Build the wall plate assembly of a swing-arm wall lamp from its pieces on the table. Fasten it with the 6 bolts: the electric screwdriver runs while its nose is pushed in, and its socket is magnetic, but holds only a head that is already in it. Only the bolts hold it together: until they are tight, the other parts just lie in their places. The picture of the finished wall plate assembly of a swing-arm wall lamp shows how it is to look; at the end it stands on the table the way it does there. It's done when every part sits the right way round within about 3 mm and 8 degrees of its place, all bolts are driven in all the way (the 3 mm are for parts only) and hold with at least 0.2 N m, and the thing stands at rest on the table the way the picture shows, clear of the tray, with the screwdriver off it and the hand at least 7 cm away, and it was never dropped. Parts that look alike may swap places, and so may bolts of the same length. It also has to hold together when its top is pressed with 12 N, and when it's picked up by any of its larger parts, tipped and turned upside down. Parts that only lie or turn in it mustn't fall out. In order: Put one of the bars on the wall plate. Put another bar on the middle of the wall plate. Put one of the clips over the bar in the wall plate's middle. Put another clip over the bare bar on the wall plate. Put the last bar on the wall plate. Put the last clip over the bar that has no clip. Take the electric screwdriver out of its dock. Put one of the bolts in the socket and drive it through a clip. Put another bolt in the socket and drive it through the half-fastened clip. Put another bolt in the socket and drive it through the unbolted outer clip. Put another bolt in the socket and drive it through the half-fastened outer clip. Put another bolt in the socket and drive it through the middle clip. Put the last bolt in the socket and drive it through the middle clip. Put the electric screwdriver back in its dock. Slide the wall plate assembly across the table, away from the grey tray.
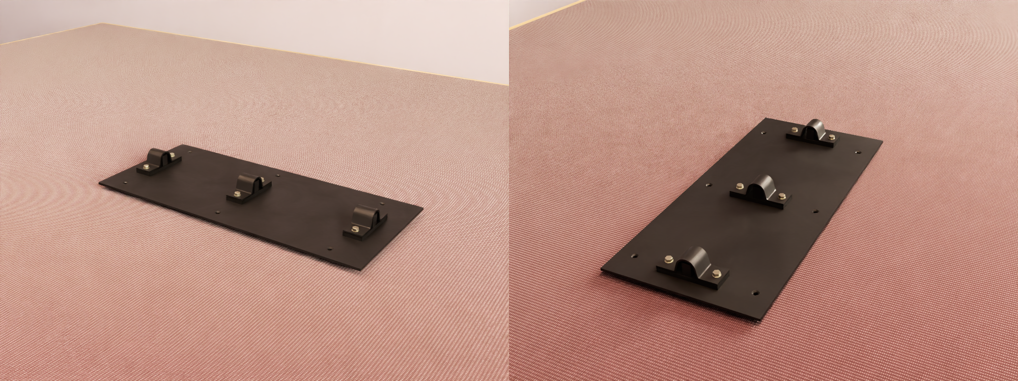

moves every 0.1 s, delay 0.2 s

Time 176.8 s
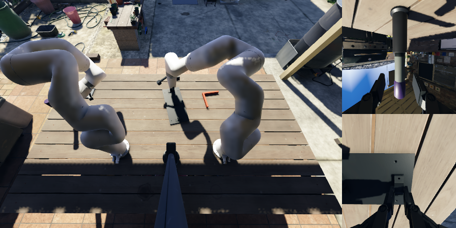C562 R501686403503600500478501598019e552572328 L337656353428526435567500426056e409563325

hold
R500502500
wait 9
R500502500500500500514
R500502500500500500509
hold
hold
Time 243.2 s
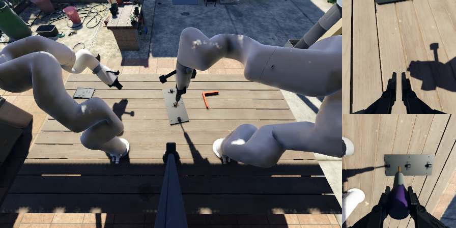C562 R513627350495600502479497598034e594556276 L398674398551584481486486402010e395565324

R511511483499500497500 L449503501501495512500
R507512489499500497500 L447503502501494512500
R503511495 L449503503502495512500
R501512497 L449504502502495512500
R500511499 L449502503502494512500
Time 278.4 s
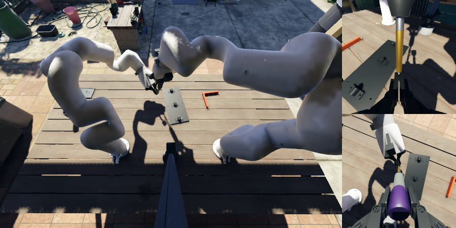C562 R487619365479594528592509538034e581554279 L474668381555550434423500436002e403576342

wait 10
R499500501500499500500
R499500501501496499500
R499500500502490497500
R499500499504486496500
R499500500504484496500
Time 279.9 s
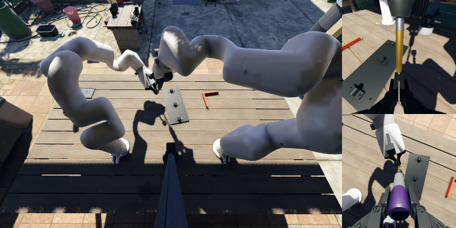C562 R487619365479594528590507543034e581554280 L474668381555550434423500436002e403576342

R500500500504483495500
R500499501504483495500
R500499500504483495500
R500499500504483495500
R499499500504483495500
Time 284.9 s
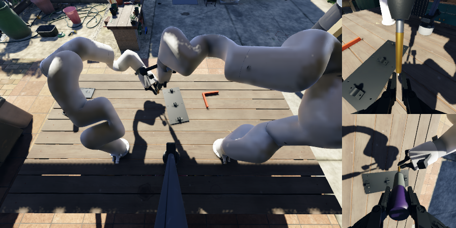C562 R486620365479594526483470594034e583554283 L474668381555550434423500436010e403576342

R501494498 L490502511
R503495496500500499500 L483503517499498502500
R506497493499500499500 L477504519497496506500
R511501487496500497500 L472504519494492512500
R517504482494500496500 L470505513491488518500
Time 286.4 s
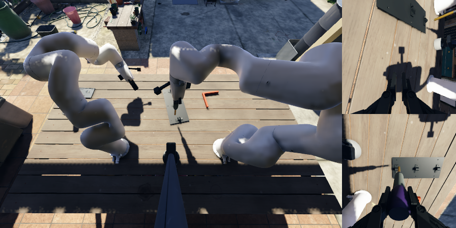C562 R507632340498600501479499598034e591556274 L431672395547573450530433432010e404570335

R501512500 L466502504490469523500
R500509500 L463503503490467523500
R500505500 L464501505492466522500
L465501505492466520500
R500500500 L465500505492466519500
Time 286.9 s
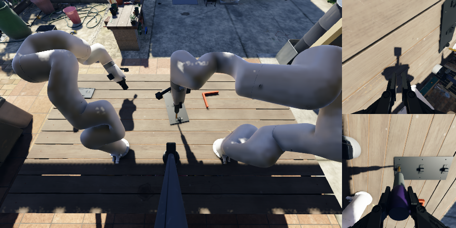C562 R507638340499600500479500598034e590556275 L411674397540583461585450481010e405567331

L464500504493464519500
L465501504494464517500
L465501504494464516500
L465502504494463515500
L465502505496462515500
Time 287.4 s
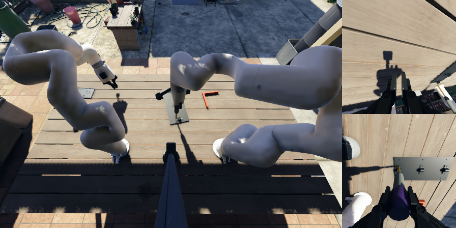C562 R507639339499600500479500598034e590556275 L391674399532591473586483548010e405565329

L464502505497462514500
L464502504497462512500
L464502504497461511500
L464502504498461510500
L464502504500461509500
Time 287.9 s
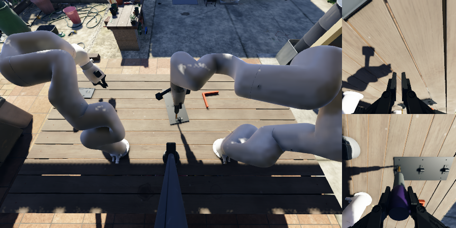C562 R507639339499600500479500598034e590556275 L370675402522597487525507597010e404565329

L463502503500460508500
L465502504500460506500
L465501505501460506500
L464501504502460505500
L464501504503459504500
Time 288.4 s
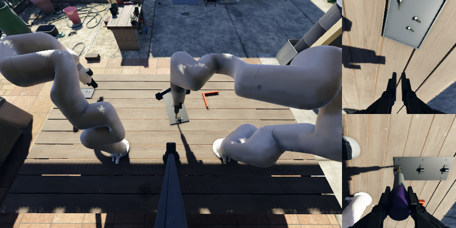C562 R507639339499600500479500598034e590556275 L352676404515599499457507590010e402567331

L466503504504461502500
L470506504504465501500
L475510504503472501500
L482514503503480500500
L489516501502488500500
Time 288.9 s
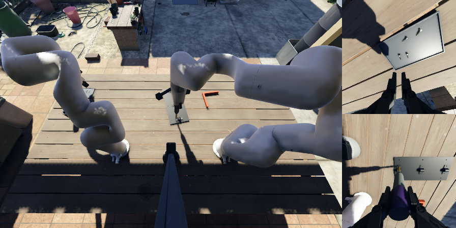C562 R507639339499600500479500598034e590556275 L334678406506599512408501539010e400571335

L496514501501495501500
L500510502
L500507499500499500500
hold
hold
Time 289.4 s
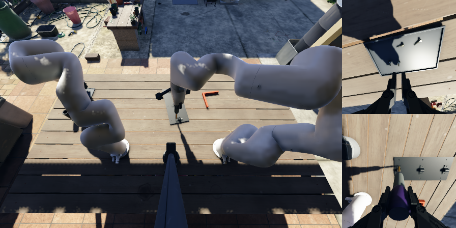C562 R507639339499600500479500598034e590556275 L330685407504599515403500524010e398574338

hold
hold
hold
hold
hold
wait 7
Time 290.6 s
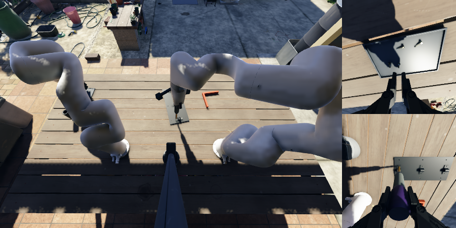C562 R507639339499600500479500598034e590556275 L330685407503599515403500524010e398574338

hold
hold
hold
hold
hold
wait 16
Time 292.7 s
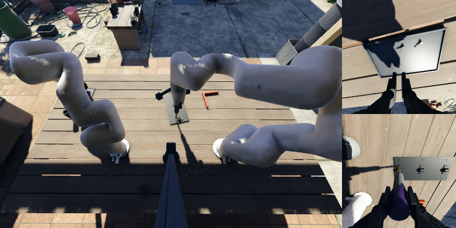C562 R507639339499600500479500598034e590556275 L330685407503599515403500524010e398574338

hold
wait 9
R500501500
R500502500
R500503500
R500503500
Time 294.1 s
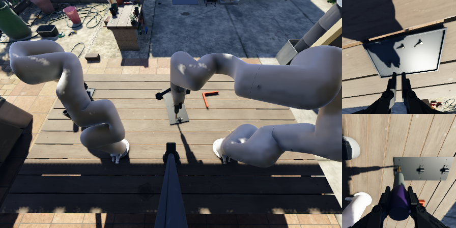C562 R507639340499600500479500598034e590556275 L330685407503599515403500524010e398574338

R500503500
R500502500
R500502500
hold
hold
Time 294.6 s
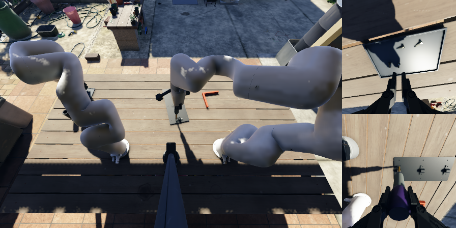C562 R507641339499600500479500598034e590555275 L330685407503599515403500524010e398574338

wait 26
L500501500
R500500500 L500502500
R500501500 L500505499500501500500
R500502500 L500508499
R500502500 L500510498
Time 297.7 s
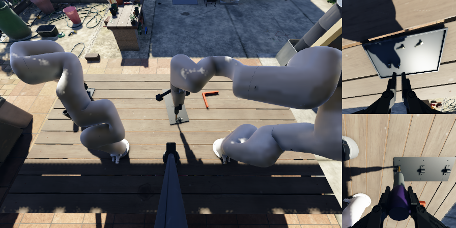C562 R507642340499600500479500598034e590555275 L329686406503599515403500524010e398574338

R501503500 L500509499
R501505499 L500506500
R501507499 L501504500
R501507499
L500502499
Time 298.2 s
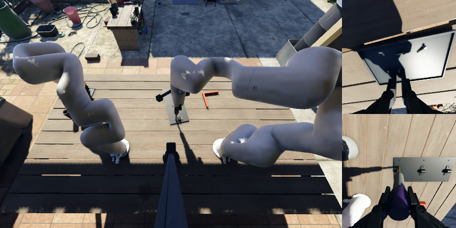C562 R507643340499600500479500598034e590555276 L330690406503599515403500525010e397576340

R502506499
L500501500
R501506499 L500501500500500500495
L500501500500500500490
L499499500
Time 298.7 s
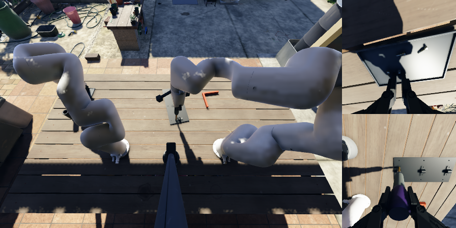C562 R507643340499600500479500598034e590555276 L330690406503599515403500524010e397576340

L499501500
hold
hold
hold
hold
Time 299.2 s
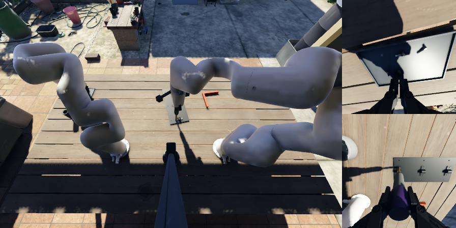C562 R507643340499600500479500598034e589555276 L329691406503599515403500524002e397576340

R502506499
hold
hold
hold
hold
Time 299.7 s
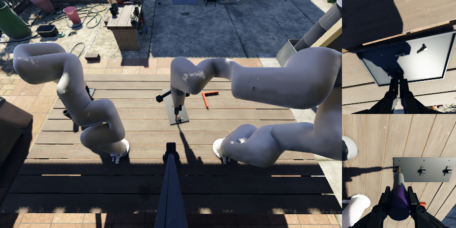C562 R507644340499600500479500598034e590555276 L329691406503599515403500524002e397576340

R501506499
hold
hold
hold
hold
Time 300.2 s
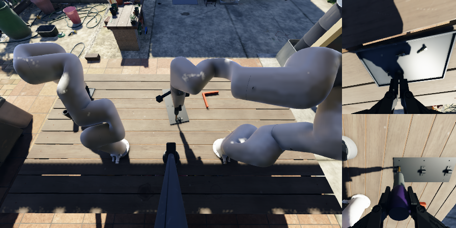C562 R507644340499600500479500598034e589555276 L329691406503599515403500524002e397576340

R502506499
hold
hold
hold
hold
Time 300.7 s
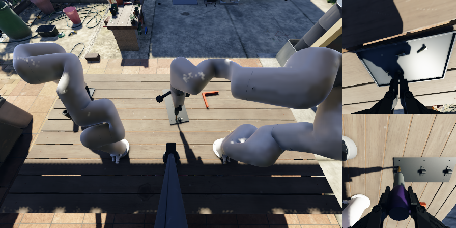C562 R507644340499600500479500598034e590555276 L329691406503599515403500524002e397576340

hold
R501506499
hold
hold
R502506499
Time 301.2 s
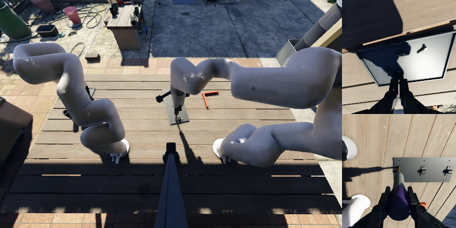C562 R507644340499600500479500598034e589555276 L330691406503599515403500524002e397576340

hold
hold
R501506499
hold
hold
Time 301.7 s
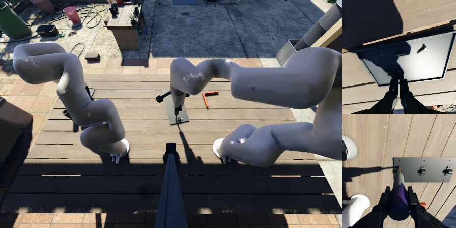C562 R507644340499600500479500598034e589555276 L330691406503599515403500524002e397576340

hold
R502506499
hold
R502506499
hold
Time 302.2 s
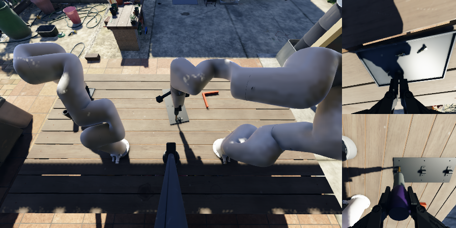C562 R507645340499600500479500598034e589555276 L330691406503599515403500524002e397576340

hold
hold
hold
hold
hold
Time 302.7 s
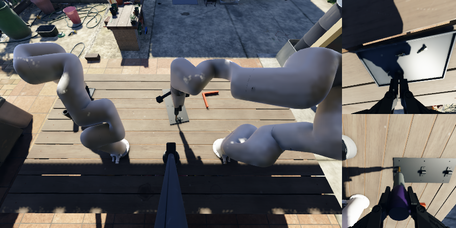C562 R507645340499600500478500598034e589555276 L330691406503599515403500524002e397576340

hold
hold
R502507499
hold
hold
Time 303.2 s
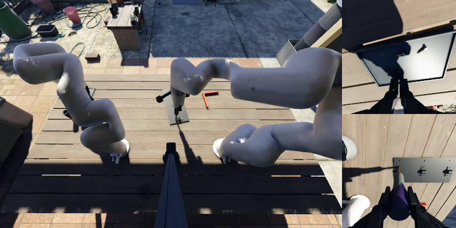C562 R507645340499600500479500598034e589555276 L330691406503599515403500524002e397576340

hold
hold
hold
hold
hold
